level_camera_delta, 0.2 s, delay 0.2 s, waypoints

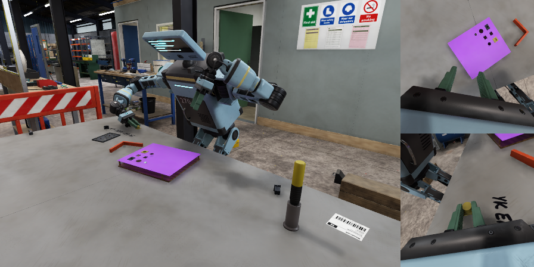R -430 478 1574, 77 53 -35, -46 8 -89, 20. L -25 228 1047, -41 91 -10, -24 0 97, 49. Base. Camera 523, 0 32 95, 100 0 0

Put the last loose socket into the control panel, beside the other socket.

R499480500520510492480 L500500500500500500500 B500500500
